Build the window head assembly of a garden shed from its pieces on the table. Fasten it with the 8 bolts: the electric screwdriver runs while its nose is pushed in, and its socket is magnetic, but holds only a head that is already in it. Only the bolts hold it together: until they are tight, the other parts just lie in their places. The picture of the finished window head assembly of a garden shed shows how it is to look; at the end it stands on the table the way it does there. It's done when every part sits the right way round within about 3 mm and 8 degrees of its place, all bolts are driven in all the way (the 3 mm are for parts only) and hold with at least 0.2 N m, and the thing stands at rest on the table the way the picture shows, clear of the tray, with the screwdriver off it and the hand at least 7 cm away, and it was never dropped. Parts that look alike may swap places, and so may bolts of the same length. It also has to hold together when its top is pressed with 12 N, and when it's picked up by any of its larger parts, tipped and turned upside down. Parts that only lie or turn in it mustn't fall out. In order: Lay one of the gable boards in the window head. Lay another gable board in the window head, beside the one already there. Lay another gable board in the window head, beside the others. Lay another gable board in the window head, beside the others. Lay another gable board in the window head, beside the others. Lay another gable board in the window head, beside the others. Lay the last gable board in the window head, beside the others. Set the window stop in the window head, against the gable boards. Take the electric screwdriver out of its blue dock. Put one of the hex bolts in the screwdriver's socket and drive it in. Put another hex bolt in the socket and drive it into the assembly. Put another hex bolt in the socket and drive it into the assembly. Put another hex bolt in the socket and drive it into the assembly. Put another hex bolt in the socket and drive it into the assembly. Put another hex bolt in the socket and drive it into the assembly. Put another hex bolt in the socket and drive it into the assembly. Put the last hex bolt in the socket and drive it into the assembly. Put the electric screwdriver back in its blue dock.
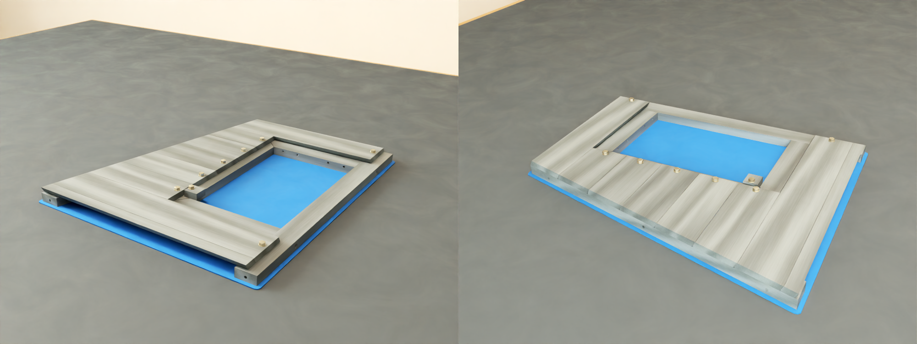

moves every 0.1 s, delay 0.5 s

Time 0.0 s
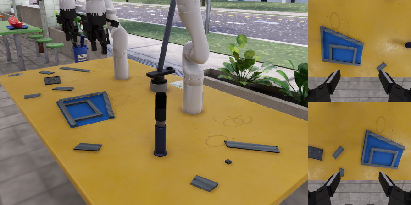C523 R398561587500600500560500420085e410467663 L445560522500600501561501421085e522464522

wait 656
R500499500500500500487 L500500500500499500490
R500492501 L499501501501496500500
R499485503500503500475 L498501502501492500479
R495488513500513500500 L497502503502486501500
R491498525501522500488 L497503504503479501491
R489508532500528500500 L496505505504474501500
R489514534500531500500 L494505506505471501500e498499505
R488518535500532500500 L494505506506470500500
R489518536500531500500 L494505506506469500500
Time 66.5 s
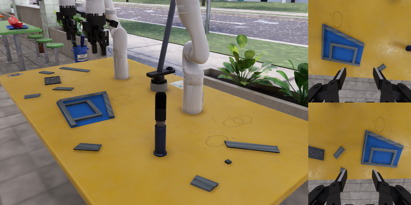C523 R397556589500600500553500415060e413465665 L444561522499600502570502429065e521464522

R489518536500531500500 L494505506506469499500
R488517536500531500500 L495505505506470499500
R488516535501532500500 L495505506506470498500
R489516535501532500500 L495505507507470498500
R489517535500531500500 L494505507507470497500
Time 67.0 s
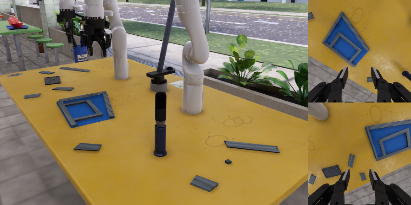C523 R391564607500600500500500400047e427461673 L441564525496599510597507475054e520464524

R488517536500531500500 L495505505507470497500
R488516535500531501500 L495505506507470496500
R489516535501531501500 L495504506507470496500
R489517535501531501500 L495505507508470495500
R489518536501532501500 L495505506508470494500
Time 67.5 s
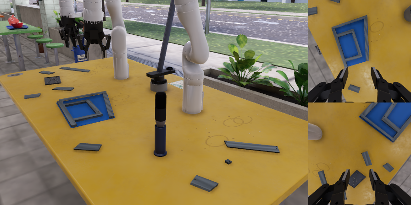C523 R386572625500600501449501414047e434460675 L439566528492598518596503527054e519464524

R489518536501532501500 L494505506508470494500
R488517536501532501500 L494505507509470494500
R488517536501533501500 L494505506509469493500
R489518537501533501500 L495505506509469492500
R489518537501532501500 L494504506509470492500
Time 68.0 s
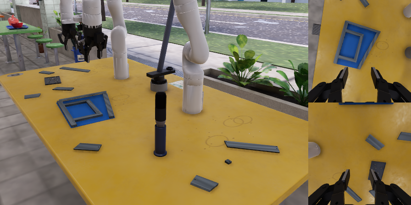C523 R380583646501600502407501462047e436460677 L436569532489596527562486577054e517465525

R488517537501532501500 L494505506510470491500
R488518536501533501500 L494505507510471490500
R488518536501533502500 L494506507510471490500
R488518536501532502500e481506511 L494505507510471490500
R488518537501532501500 L494505506511471489500
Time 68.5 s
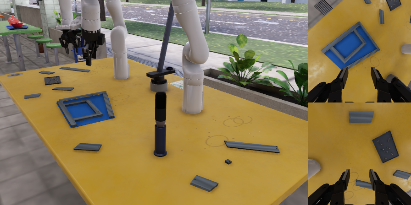C523 R374592666501600502403500523047e430461679 L433572535484593534508466594054e514466525

R488519537501533501500 L494505506511472489500
R488519537502533502500 L495506506511472488500
R487518538502534502500 L495505507511471487500
R487518539501534501500 L494505506512471486500
R487518539501534501500 L494505507512472486500
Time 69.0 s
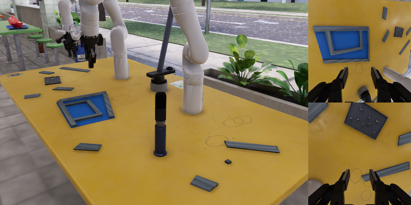C523 R368602685501600503434499575047e419464684 L429574539481588543452454574054e510467525

R487519537502534502500 L494505506513472485500
R487519536502532502500 L494505507513472485500
R490520533501529501500 L494505506513472484500
R493522525501522501500 L494505507513473484500
R496522515501513501500 L494506506513474483500
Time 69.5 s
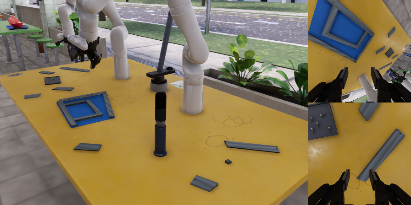C523 R361612706502600503492497600047e405470690 L426577542478584550412461527054e506469525

R497519506501506501500 L494505507513475483500e488506502
R499513502 L494505507513475483500
R500507499 L494505506514476483500
R500502499 L494505507514477483500
L494505505514477482500
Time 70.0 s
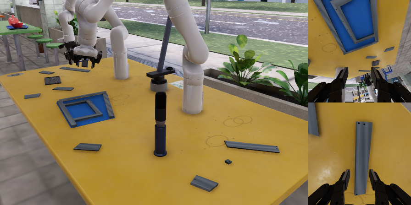C523 R357624721502600504537495593047e392478696 L423580546475578558405490472054e501471524

L495505506514477481500
L495506506514477481500
L494505507514478481500
L494504506514479480500
L494505506515479480500
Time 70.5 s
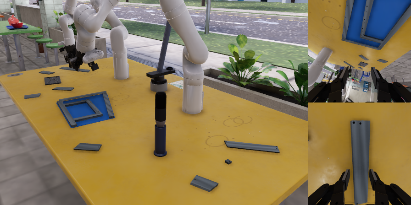C523 R356627721502600505539495592047e390480697 L420583549472571565429531436054e495475525

L494505506514480481500
L495505506513483482500
L496504505511486485500
L497503504509489488500
L498502502506492492500
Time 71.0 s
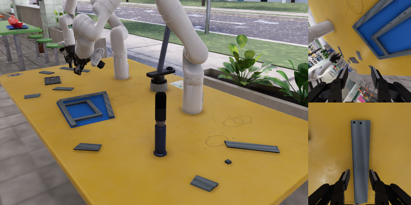C523 R356627721501600505539495592047e390480697 L416585553470564570477567429054e489478524

L499502501504495495500
L499500500502497497500
hold
hold
hold
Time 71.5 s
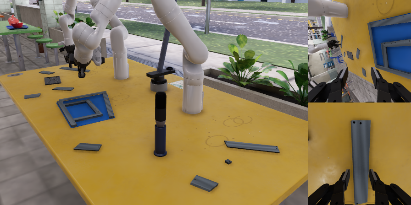C523 R356627721501600505539495592047e390480697 L414587555468559574513580442054e485482523

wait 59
R500503500
R501507499500499500500
R502509498
R501507499
R500504499
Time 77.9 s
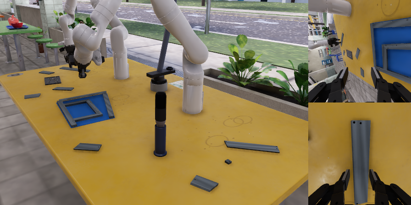C523 R356627721501600505539495592047e390480697 L414587555468559574517581444054e484482523

R500503499
R500502500
R500502500
R500502500
R501503500
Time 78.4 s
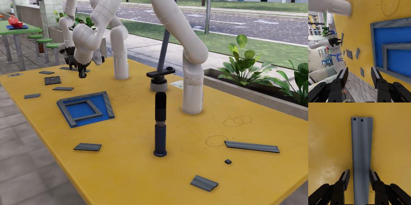C523 R357631720501600505538495592047e388481698 L414587555468559574517581444054e484482523

R501503501
hold
R501503502
R501503502
R501503502
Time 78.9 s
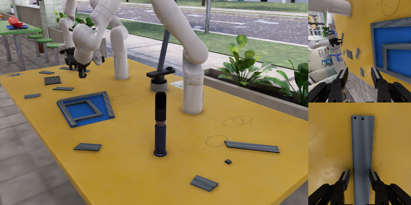C523 R357632720501600505538495592047e387482698 L414587555468559574517581444054e484482523

hold
hold
hold
hold
hold
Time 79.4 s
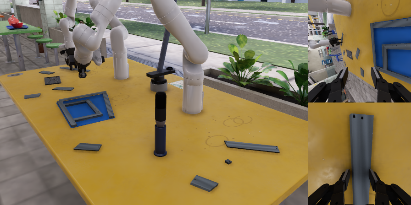C523 R357632721501600505538495592047e387482699 L414587555468559574517581444054e484482523

hold
hold
hold
hold
hold
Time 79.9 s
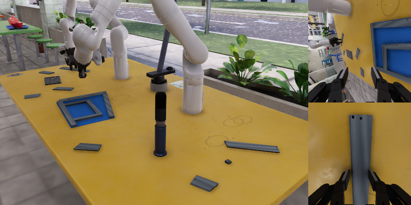C523 R357632721501600505538495592047e387482699 L414587555468559574517581444054e484482523

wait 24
R500500500500500500500
R500498499
R500497499500499500500
R499498499
R499500498
R499501499
R500502500
R500502501
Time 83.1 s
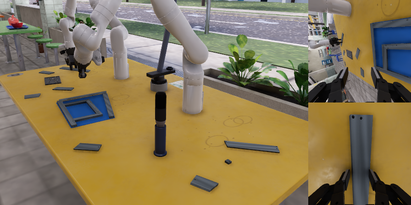C523 R357632721502600505537494593047e387482698 L414587555468559574517581444054e484482523

R501502501
R501503502
R501504502
R501504501
hold
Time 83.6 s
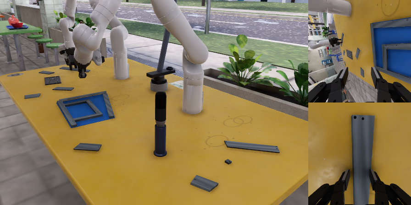C523 R357632721502600505537494593047e387482698 L414587555468559574517581444054e484482523

hold
hold
hold
hold
hold
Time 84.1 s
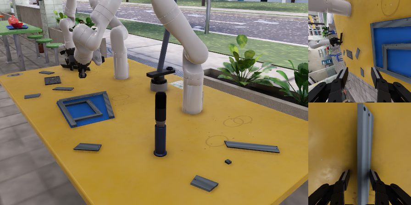C523 R357633721502600506537494593047e386483699 L414587555468559574517581444054e484482523

hold
hold
hold
hold
hold
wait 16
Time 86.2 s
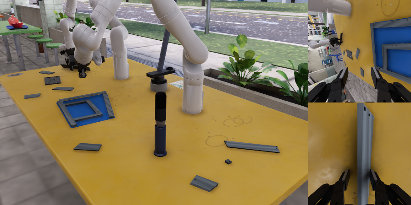C523 R357633721501600505537494593047e386483699 L414587555468559574517581444054e484482523

hold
hold
hold
hold
hold
hold
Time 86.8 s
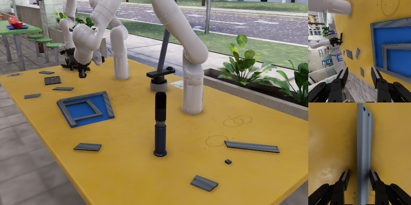C523 R357633721501600505537494593047e386483699 L414587555468559574517581444054e484482523

R501502499500500500490
hold
hold
R501502500
hold
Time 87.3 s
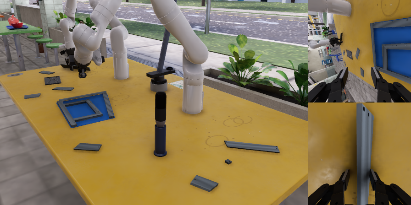C523 R357633721501600505537494593047e386483699 L414587555468559574517581444054e484482523

hold
hold
R502503502498501500500
R502502503496501501500
hold
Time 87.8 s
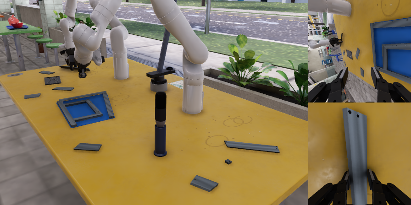C523 R357632721501600505537495593038e387482699 L414587555468559574517581444054e484482523

R501502501
R500501500500500500463
hold
hold
hold
hold
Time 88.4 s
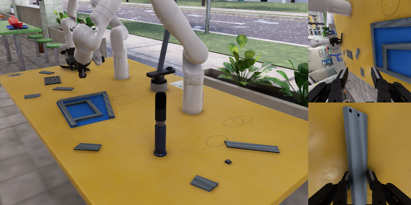C523 R357633722500600501538499592037e388483703 L414587555468559574517581444054e484482523

hold
hold
hold
hold
hold
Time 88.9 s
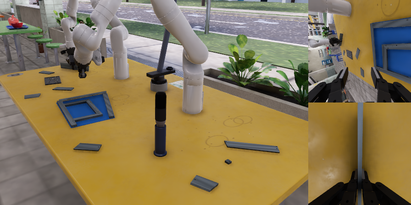C523 R357632722500600501538499592006e389482703 L414587555468559574517581444054e484482523

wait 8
R501500500
R501494500
R501484497
R502473490499499500500
R506471479497497499500
R510478465495495498500
R513486454494494498500
R514490450494494498500
R514490450493494498500
R515491450493494498500
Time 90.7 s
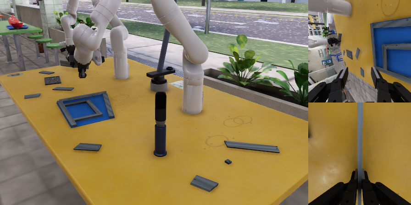C523 R358624719500600500537500593005e396476699 L414587555468559574517581444054e484482523

R516492450493494499500
R515492449493494499500
R515491449492494499500
R515491449492494499500e509495497
R515491449492494500500
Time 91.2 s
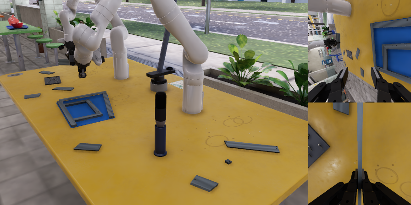C523 R365617694504599490527509596005e403471691 L414587555468559574517581444054e484482523

R516492450492494499500
R515493450492494499500
R514492450492494500500
R513491449492495500500
R513492449492495500500
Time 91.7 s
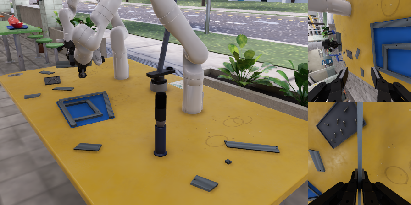C523 R373613666507597478516521596005e408468687 L414587555468559574517581444054e484482523

R513492449492494500500
R514493449492494500500
R514492449492495501500
R515492449492495501500
R515491450492495501500
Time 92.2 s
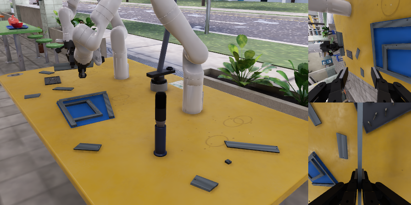C523 R380608639511593466506533594005e409467683 L414587555468559574517581444054e484482523

R514491450492495501500
R513490449491495501500
R513491448491495501500
R514492448492495501500
R514492449492495502500
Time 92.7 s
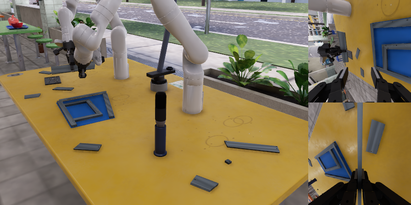C523 R388604612514589456496545589005e406468678 L414587555468559574517581444054e484482523

R513491451492496502500
R513492455492496501500
R511494460493497501500
R508495468494497501500
R505496475496498501500
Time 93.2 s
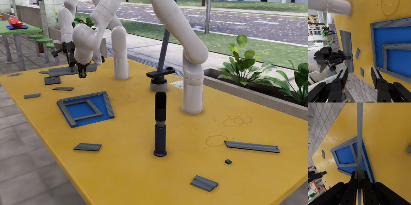C523 R396600585517582445486557581005e398472671 L414587555468559574517581444054e484482523

R502497483497499501500
R501498490
R500499496
hold
hold
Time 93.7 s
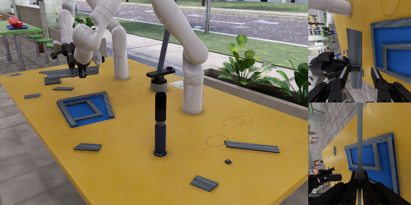C523 R402596564519576438480565573005e390477664 L414587555468559574517581444054e485482523

R499500500
hold
hold
hold
hold
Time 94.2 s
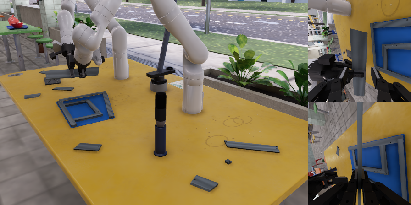C523 R403596560519575436479567571005e389478664 L414587555468559574517581444054e484482523

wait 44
L500500501
L499502503
L498505507
L496509512500501500500
L495511515
L495509513500501499500
L497505508
L498503503
L499502502
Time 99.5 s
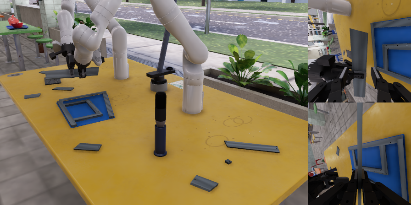C523 R402596560519575436479567572005e389478664 L414589557468559574517581444054e483483524

L500501503
L500501502
L500502502
L499502502
hold
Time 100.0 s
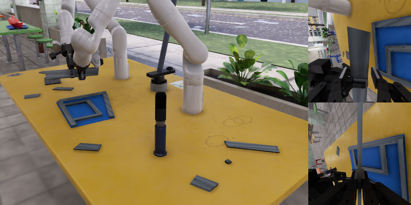C523 R402596560519575436479567572005e389478664 L412592562469559575517581443054e480485525

hold
L500500499499500500496
hold
hold
hold
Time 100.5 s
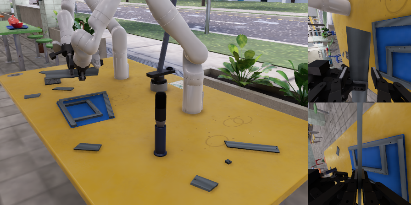C523 R402596560519575436479567572005e389478664 L411593563469559575517581443054e480485526

L500500500500500500496
hold
L500500500500500500491
hold
hold
